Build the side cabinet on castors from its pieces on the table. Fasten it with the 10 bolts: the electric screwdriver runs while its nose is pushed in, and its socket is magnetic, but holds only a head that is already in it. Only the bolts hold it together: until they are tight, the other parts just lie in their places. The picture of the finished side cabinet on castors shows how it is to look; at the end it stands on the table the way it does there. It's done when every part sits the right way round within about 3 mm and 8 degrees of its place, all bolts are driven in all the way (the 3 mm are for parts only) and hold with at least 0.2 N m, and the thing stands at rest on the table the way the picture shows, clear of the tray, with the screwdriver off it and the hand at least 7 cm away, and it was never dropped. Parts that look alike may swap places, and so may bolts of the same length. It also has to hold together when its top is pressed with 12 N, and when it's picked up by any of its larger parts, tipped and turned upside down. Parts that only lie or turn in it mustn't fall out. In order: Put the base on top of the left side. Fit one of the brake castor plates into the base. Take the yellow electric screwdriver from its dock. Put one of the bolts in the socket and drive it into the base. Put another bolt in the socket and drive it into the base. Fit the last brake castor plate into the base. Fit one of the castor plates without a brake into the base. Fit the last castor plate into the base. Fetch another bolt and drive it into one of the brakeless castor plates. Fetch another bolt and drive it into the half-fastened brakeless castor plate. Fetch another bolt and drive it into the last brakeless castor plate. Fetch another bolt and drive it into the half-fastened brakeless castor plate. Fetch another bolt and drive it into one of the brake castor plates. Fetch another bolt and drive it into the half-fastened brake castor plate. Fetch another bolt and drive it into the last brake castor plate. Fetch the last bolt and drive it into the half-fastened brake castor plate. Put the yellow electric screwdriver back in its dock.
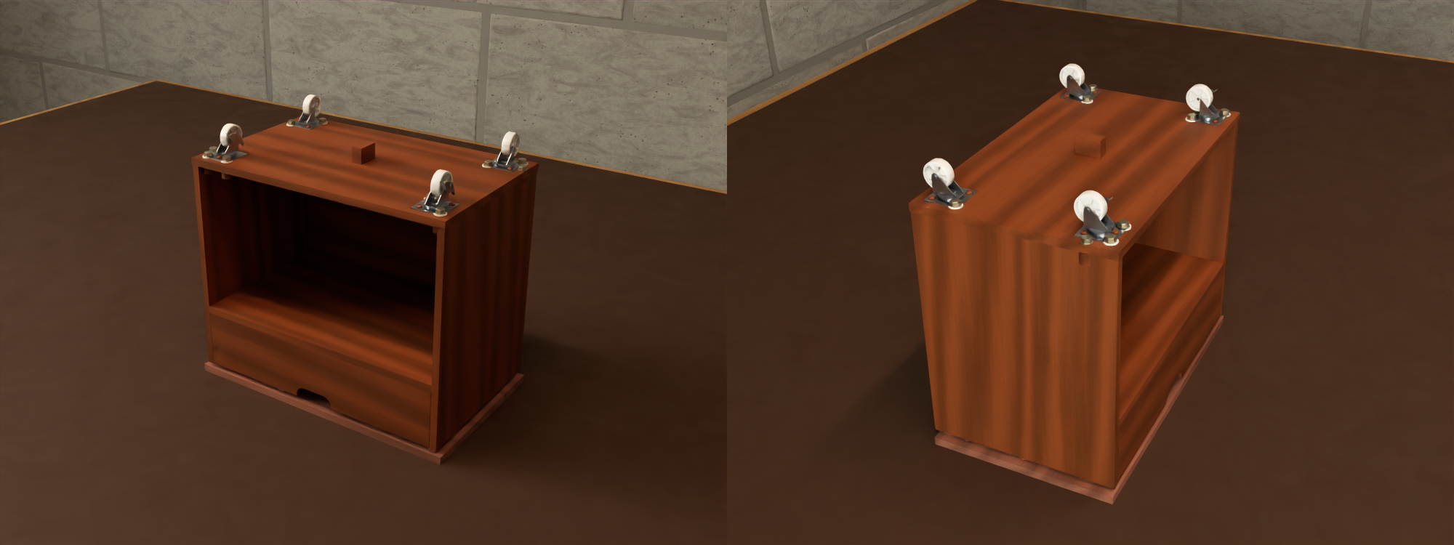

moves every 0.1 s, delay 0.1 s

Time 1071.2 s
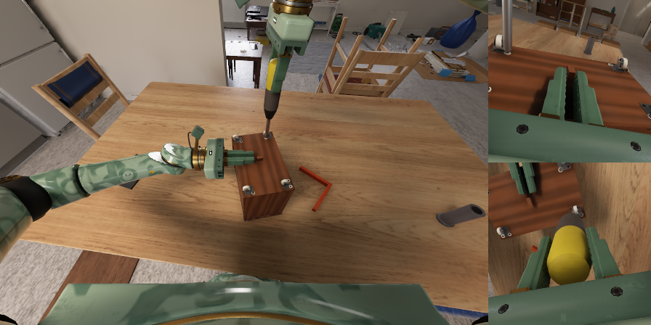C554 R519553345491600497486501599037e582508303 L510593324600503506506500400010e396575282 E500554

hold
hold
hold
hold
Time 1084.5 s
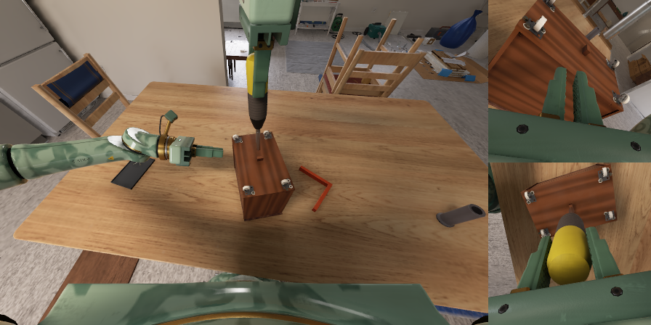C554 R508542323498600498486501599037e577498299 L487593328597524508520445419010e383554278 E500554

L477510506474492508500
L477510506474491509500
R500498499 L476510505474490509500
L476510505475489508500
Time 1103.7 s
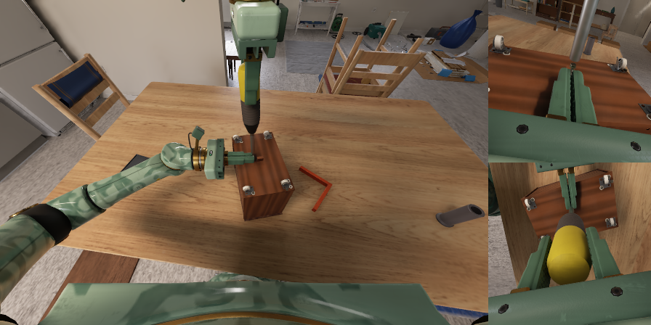C554 R504546323498600498486501599037e574500300 L510593323600502506506500400002e400589273 E500554

R501501499
R501502500
R501503499
R501504499
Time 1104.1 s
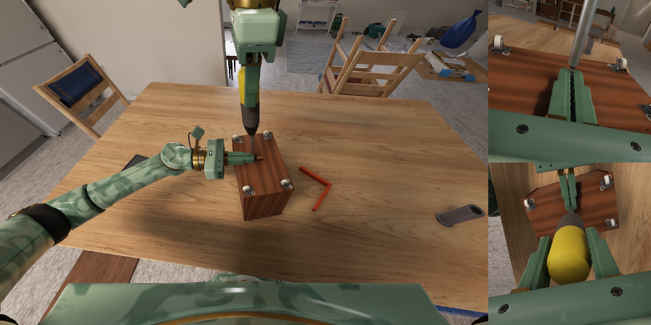C554 R505547323498600498486501599037e574500301 L510593323600503506506500400002e400588273 E500554

R501504499
R501504499
R500505499
R500505499
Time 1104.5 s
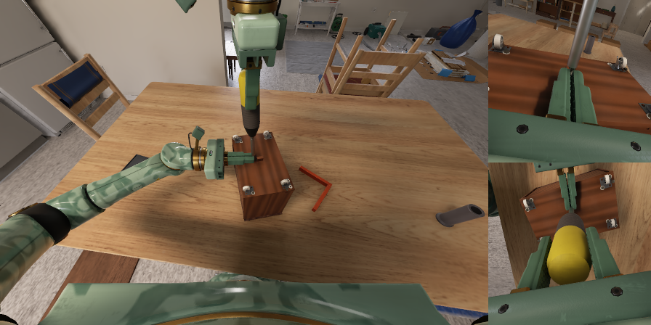C554 R505548323499600499486501599037e575501301 L510593323600503506506500400002e400588273 E500554

hold
hold
R500502499
hold
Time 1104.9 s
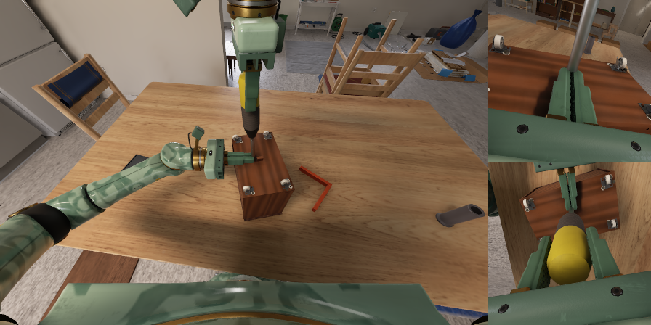C554 R505549323499600498486501599037e575501301 L510593323600503506506500400002e400588273 E500554

R500500499
R499498499
R499498499
hold
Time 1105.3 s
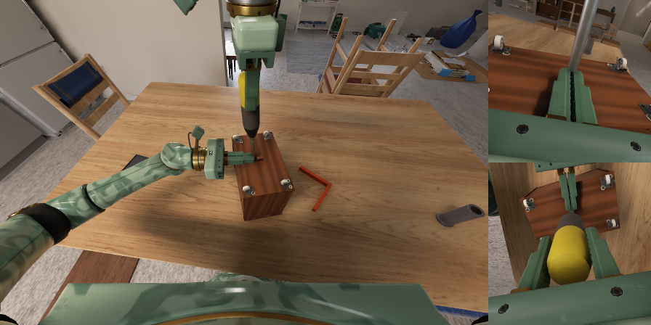C554 R505548323499600498486501599037e574501301 L510593323600503506506500400002e400588273 E500554

R500500499
hold
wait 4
L500499500500500499515
L500499500500500499508
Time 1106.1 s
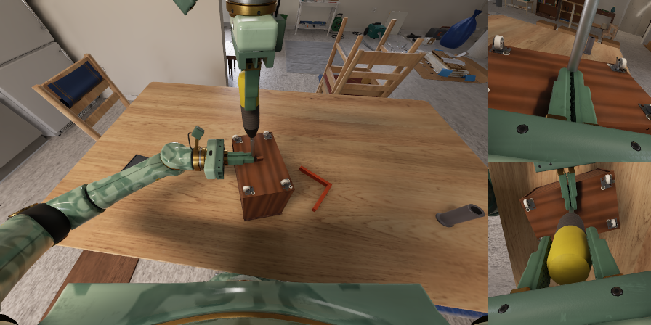C554 R505548323499600499486501599037e574501301 L510593323600503506506500400002e400589273 E500554

hold
hold
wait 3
R500495499
R499491498
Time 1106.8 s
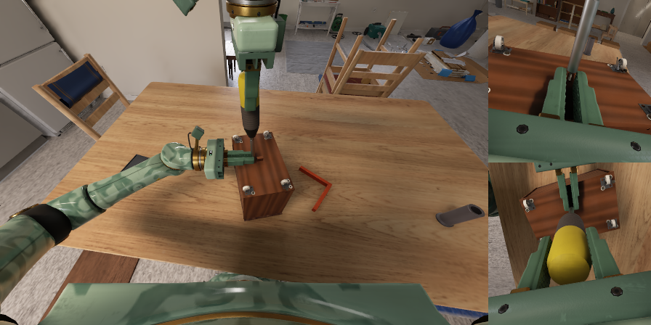C554 R505548323499600498486501599037e574501301 L510593323600502506506500400010e400589273 E500554

R502485499500500503500
R508480499500500506500 L500500499
R520482493500500506500
R530488482499500504500 L501500499
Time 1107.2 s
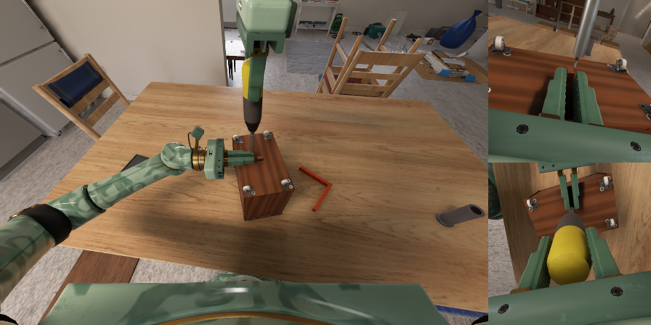C554 R507543323493600498486501599037e577500300 L510593323600502506506500400010e401589273 E500554

R534494473499500502500
R534498469
R533500468
R534500468
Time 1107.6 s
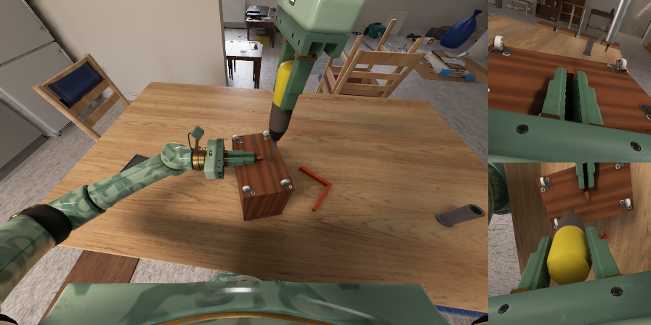C554 R521541312490599498486501599037e593501296 L510593323600502506506500400010e400589273 E500554

R530502473
R524506479
R514509488
R506509495
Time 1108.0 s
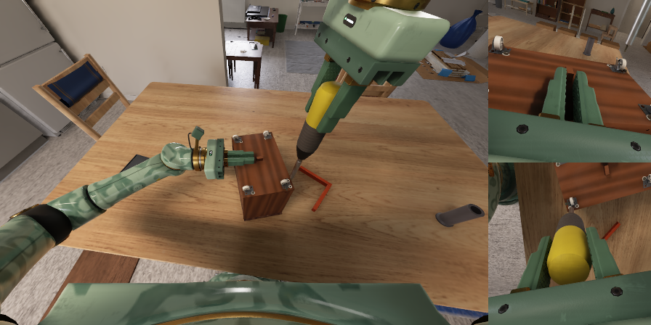C554 R532544303490599498486501599037e606503290 L510593323600502506506500400010e400589273 E500554

R501506499500500500500
hold
hold
hold
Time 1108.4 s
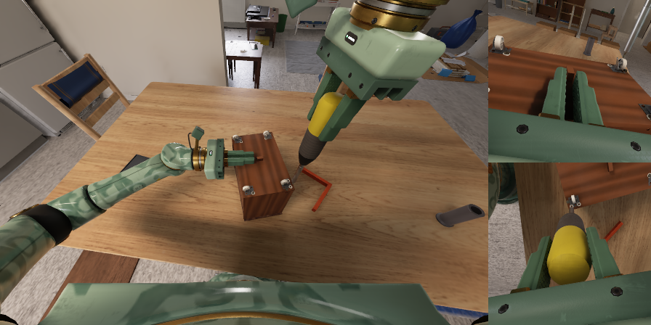C554 R533546302490599497486501599037e608505289 L510593323600502506506500400010e400589273 E500554

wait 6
R500500499
R500502499
R501504499
R501504499
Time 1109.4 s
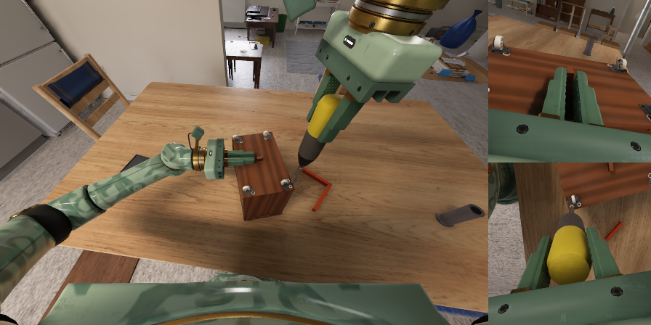C554 R533548302490599497486501599037e609506289 L510593323600502506506500400010e400589273 E500554

R500504499
R499502500
R499501500
R499500500
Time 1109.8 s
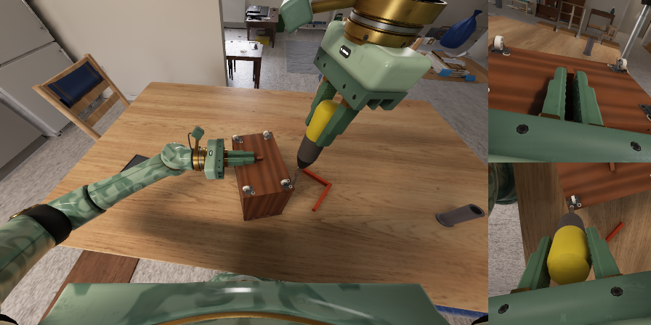C554 R533549302490599497486501599037e609507290 L510593323600502506506500400010e400589273 E500554

R500500499
R500500498
hold
R499499499
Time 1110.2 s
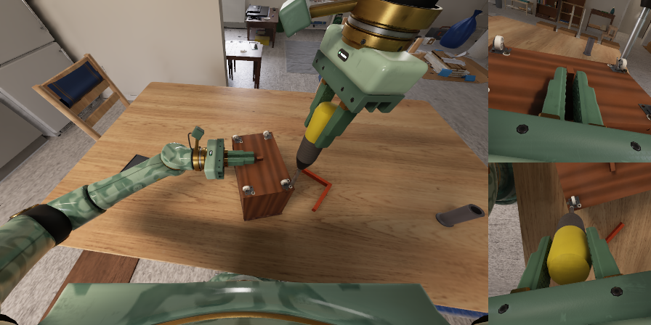C554 R533550302490599497486501599037e609507290 L510593323600502506506500400010e400589273 E500554

R499500499
hold
R500500499
R500501499
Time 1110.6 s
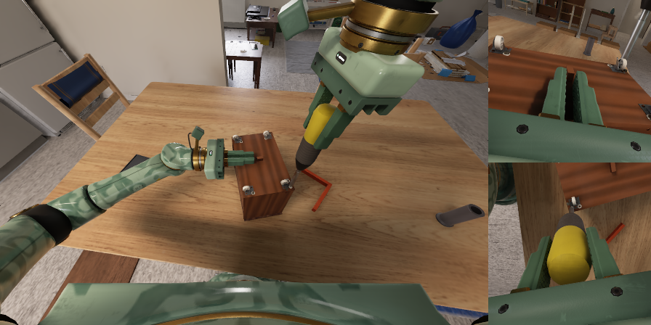C554 R532551302490599497486501599037e608508290 L510593323600502506506500400010e400589273 E500554

R500502499
R500503500
R500504500
R500503500
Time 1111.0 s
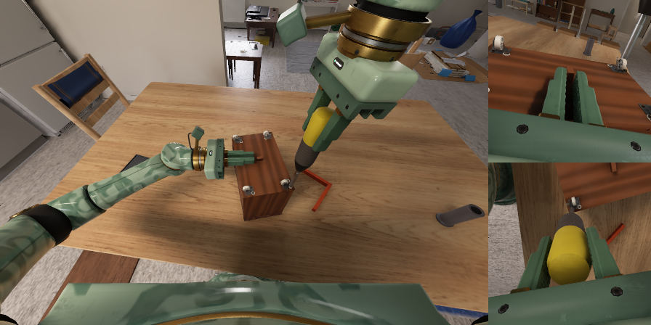C554 R532552302490599497486501599037e609508291 L510593323600502506506500400010e400589273 E500554

R500498499
hold
hold
hold
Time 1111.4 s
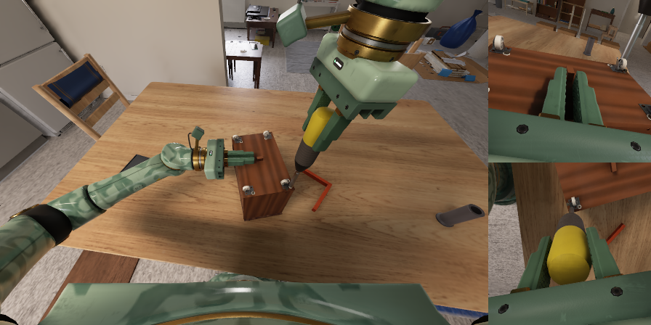C554 R532552302490599497486501599037e609508291 L510593323600502506506500400010e400589273 E500554

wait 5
R500499500
R500500500
R499500500
R498499499
R499499498
R501499496
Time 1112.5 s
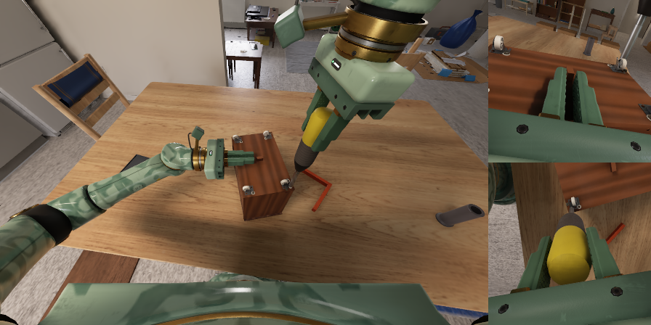C554 R532552302491600498486501599037e608508291 L510593323600502506506500400010e400589273 E500554

R503499498
R504499500
R502500502
R499500502
